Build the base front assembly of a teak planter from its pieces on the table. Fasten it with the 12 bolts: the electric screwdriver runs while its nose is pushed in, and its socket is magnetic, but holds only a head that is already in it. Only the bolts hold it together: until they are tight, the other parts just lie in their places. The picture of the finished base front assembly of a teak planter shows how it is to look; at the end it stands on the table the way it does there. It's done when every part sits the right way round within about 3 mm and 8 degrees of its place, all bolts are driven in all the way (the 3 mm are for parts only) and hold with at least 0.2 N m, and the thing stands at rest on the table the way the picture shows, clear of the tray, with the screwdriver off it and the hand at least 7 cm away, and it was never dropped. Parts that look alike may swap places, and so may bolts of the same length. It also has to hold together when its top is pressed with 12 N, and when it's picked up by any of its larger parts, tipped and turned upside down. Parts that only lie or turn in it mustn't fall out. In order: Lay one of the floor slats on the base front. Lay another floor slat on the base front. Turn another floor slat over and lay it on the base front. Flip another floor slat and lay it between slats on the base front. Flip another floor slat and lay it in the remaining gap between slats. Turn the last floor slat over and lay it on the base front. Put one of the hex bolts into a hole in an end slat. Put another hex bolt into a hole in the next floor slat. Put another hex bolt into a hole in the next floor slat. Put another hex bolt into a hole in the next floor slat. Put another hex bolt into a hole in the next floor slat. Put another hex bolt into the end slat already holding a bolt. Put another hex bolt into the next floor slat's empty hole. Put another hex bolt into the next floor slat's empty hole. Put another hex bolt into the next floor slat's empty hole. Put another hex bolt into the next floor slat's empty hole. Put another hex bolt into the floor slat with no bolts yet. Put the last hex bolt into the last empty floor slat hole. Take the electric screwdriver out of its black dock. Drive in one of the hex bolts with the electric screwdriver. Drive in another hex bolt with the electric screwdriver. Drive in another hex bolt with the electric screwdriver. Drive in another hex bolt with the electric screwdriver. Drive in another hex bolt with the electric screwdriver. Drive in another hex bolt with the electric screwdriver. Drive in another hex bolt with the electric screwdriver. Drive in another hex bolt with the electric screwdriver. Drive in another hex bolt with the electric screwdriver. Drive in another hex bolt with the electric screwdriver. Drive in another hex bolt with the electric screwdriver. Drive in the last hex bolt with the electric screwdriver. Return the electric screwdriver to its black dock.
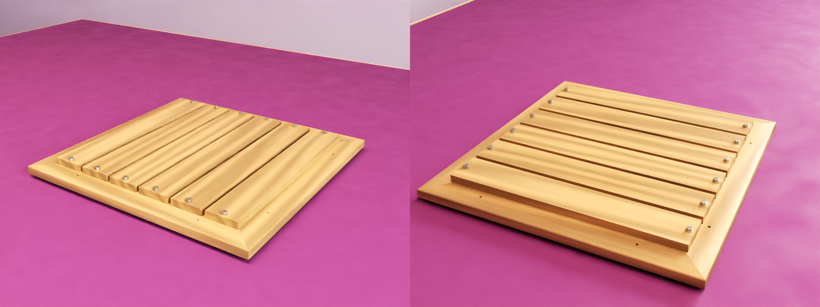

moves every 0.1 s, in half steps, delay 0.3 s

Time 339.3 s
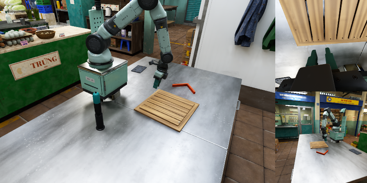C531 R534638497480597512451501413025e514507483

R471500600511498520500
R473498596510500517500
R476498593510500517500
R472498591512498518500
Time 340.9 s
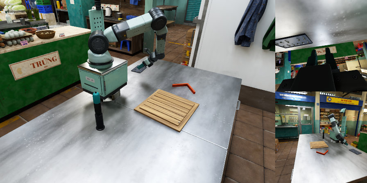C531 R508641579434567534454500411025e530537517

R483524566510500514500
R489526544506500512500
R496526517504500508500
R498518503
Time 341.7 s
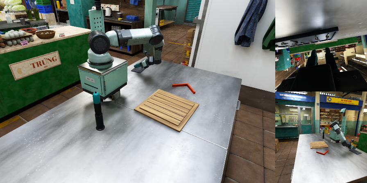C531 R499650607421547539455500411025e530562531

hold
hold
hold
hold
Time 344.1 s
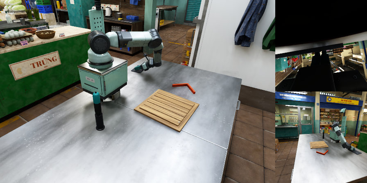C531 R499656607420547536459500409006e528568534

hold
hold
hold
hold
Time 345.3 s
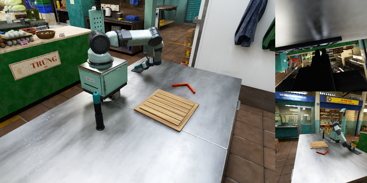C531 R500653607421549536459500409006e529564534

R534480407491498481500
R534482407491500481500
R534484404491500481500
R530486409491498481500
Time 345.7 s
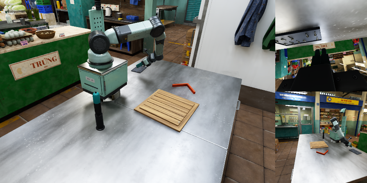C531 R504645594428561533459500409006e530546526

R533488408491498481500
R533490408490500483500e488452455
R536494408490500483500
R540494406491500481500
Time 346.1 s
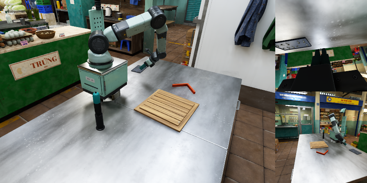C531 R512641573437572529459501409006e528531515

R538490405491500481500
R538490405491498481500
R536496408491498481500
R537502406491500481500
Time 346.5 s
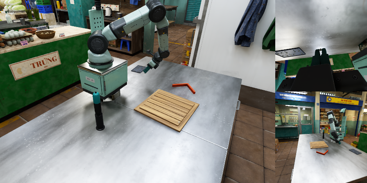C531 R520639553448582524459500409006e525521505

R536500411491500481500
R536496411491500481500
R533496408491500481500
R530496406491500481500
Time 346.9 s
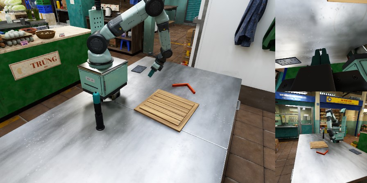C531 R528638532460590518459501409006e521514497

R530496406491500481500
R532496407491500481500
R532498407491500481500
R533498406491500481500
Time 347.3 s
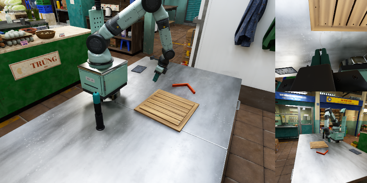C531 R536637512474596513459501409006e517509490

R533500408491500481500
R537502406489500480500
R539502407489500480500
R538502405491500481500
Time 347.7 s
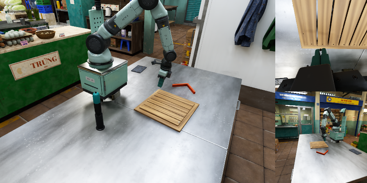C531 R543637491487599507459501409006e514506483

R533504408491500481500
R530504409491500481500
R530502409491500481500
R532504410491500481500
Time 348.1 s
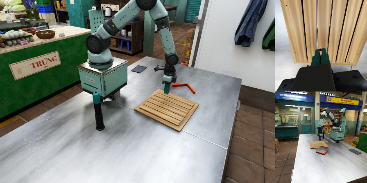C531 R550637473500600501459501409006e512507475

R535508409491500481500
R535512417491500481500
R530516430491500481500
R522518442492500484500
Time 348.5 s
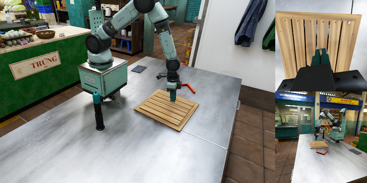C531 R558638450515599493459500409006e511509466

R513520465495500487500
R506520485497500490500
R502514497
hold
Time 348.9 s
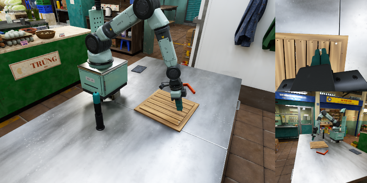C531 R564641436527596488460500409006e511515457

hold
hold
hold
hold
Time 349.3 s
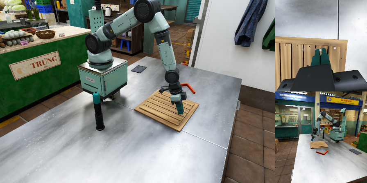C531 R565644432532594486460500408006e512517456

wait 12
R498504499
R501514496496500502500
R502522494493502503500
R501524498
R500520500498500499500
R500516500
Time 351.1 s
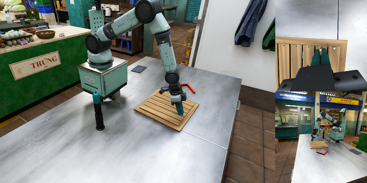C531 R565646432531594485460499408006e513518457

R500514500
R500510500
R500506500
R500504500
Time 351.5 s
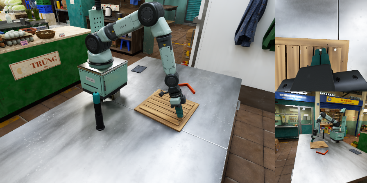C531 R565650432531594483459497409006e517522459

R500504500
R500504500
R500504500
R500504500
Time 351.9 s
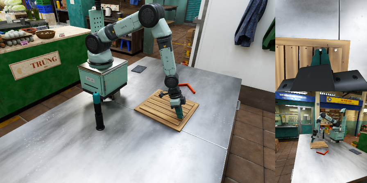C531 R565652432531594483459497409006e517523458

R500504500
R500504500
R500504500
hold
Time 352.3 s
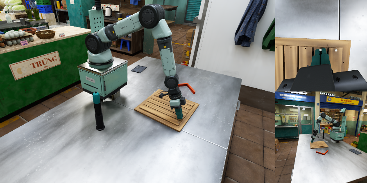C531 R565653432531594483459497409006e518524458

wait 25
R500502500
R499500502500500500515
R499498502500500500504
hold
hold
hold
hold
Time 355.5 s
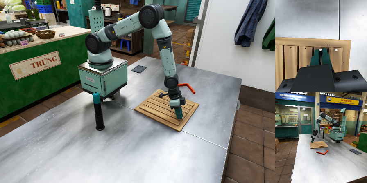C531 R565653432531594483459498409017e518524458

hold
R501496498
R501490498
R500480500500500503500
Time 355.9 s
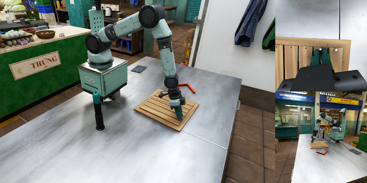C531 R565653432531594483459498409010e518524458

R498470503503500507503
R493466520506500509500
R483468544506500512506
R476474569507500517500
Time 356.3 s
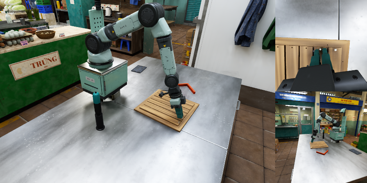C531 R565650432530594484459497409010e517522458

R470480584508500520503
R467488592509500519500
R467492594511500520503
R467494592511500520500
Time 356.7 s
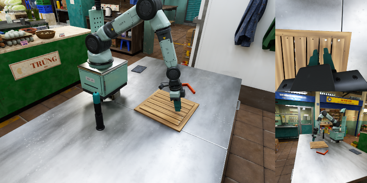C531 R562643441521597488459498409016e514515463

R467494592509500519500
R465494591509500519500
R466494596509500519503
R467494594509500519500
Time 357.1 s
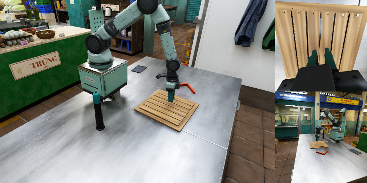C531 R555641461507600495460498409022e515510474

R468494597509498519500
R469494598509500519500
R473494601509500519500
R471498597509500519500
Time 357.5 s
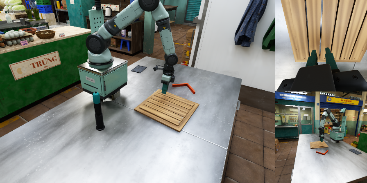C531 R547640482493600501460498408025e516508483

R466500596511500520500
R462502595511500520500
R462502595509500519500
R464502595509500519500
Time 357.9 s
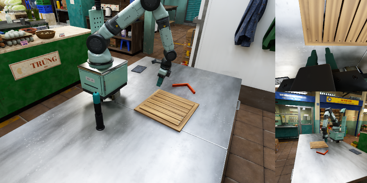C531 R540639504479598507461498408025e517508492

R467500592509500519500
R470502591509500519500
R469506596509498519500
R470504594509500519500
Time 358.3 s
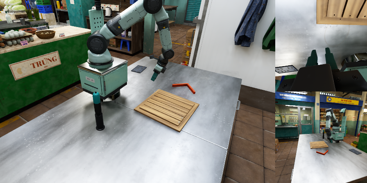C531 R532639525465593513461499408025e520512499

R470498594509500519500
R470496594509500519500
R468496593509500519500
R467500592509500519500
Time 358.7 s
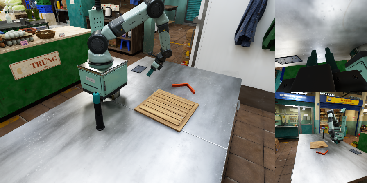C531 R525640545452586519461499408025e523519507

R466506593510500517500
R464510595509500519500
R467508594509500519500
R468508593509500519500
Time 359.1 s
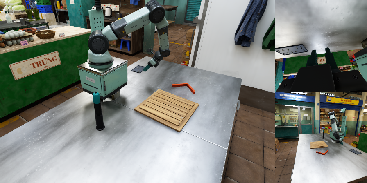C531 R518639566441577523462499408025e526526515

R469510596509500519500
R468514597509500519500
R467516594509500519500
R472518581508500516500
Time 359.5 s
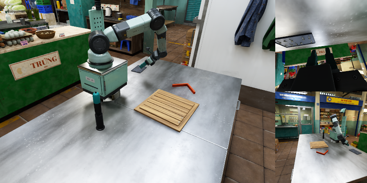C531 R511641587430566528462499407025e528538525

R479522568508502516500
R486526547506502512500
R496528519504500508500
R502520504504500505500
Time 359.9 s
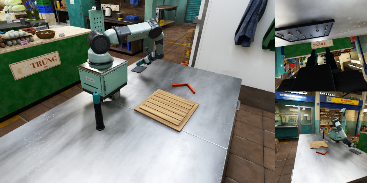C531 R504644607422554531463500407025e526554537

R500510500
hold
R500500500
hold
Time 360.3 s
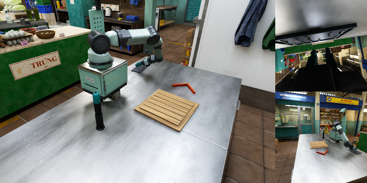C531 R502650613418547533463500407025e525565540

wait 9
R500506500500498500487
R498514499499494502500
R500522497
R500526497498498499500
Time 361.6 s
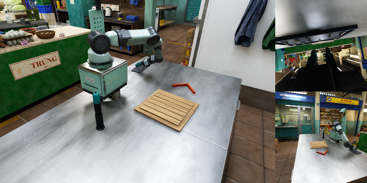C531 R502650613418547533463501407025e525566540

R501524498
R500518500500498500500
R500510500
R497506500500500500500
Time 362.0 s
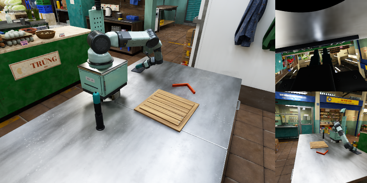C531 R502654612417547530465500406012e524570542

hold
R500504500500500500488
hold
hold
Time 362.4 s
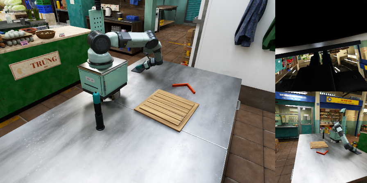C531 R502656613417547530466500406012e524573543

hold
R500504497
hold
hold
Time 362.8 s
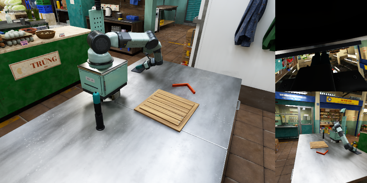C531 R502656613417546530466500406006e524573543

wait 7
R500502497
R500488497498500496500
R501470496497500493500
R507458480495500489500
R515452459493500485500
R527456434494500481500
R536468415494498481500
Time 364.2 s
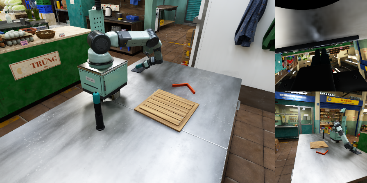C531 R502653612418549530466500406006e524568542

R537476406494498481500
R536482405492500480500
R536488408492500480500
R539490407492498480500
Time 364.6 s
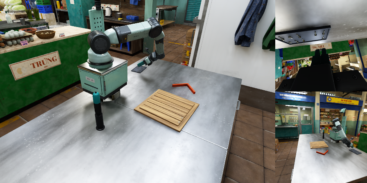C531 R507645599425561528466501406006e527549533

R537488406492498480500
R537488403492500480500
R540494406494500481500
R545496405494500481500
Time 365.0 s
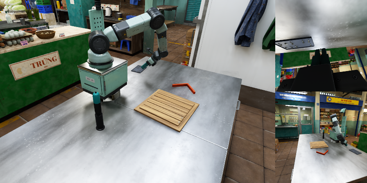C531 R516641578436573524466501406006e527534522

R543496405492500480500
R540492406492500480500
R540492406492500480500
R543492398493500478500
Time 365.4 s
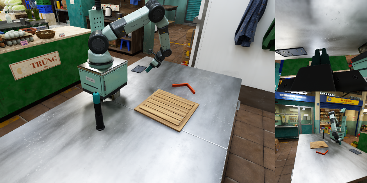C531 R525640557448583521466502406006e525523512

R542492400493500478500
R539492403492500480500
R539494403492500480500
R541496404492500480500
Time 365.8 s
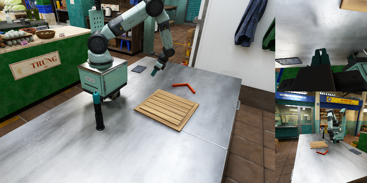C531 R534638535462591516466503406006e521515503

R541500404492502480500
R538500405492502480500
R537500403492500480500
R537498403492500480500
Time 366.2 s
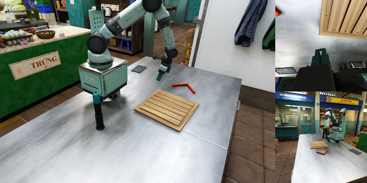C531 R542637517475596512466503406006e518510494

R534500404495500479500
R532504403493500478500
R534504404492502480500
R538504405492502480500
